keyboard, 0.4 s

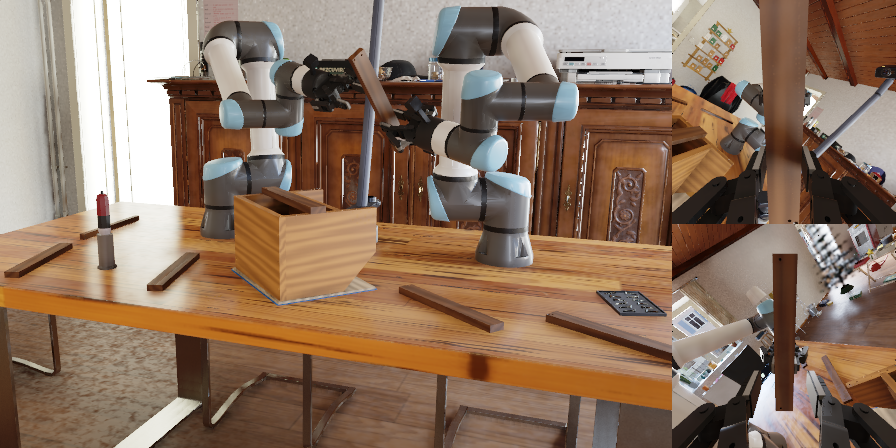R 36 58 1654, 63 18 -75, -66 63 -40, 50. L 134 112 1577, -63 -18 75, 66 -64 40, 36. Camera 491, 0 22 98, 100 0 0

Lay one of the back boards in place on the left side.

R> d32 f5 s46 L> x8
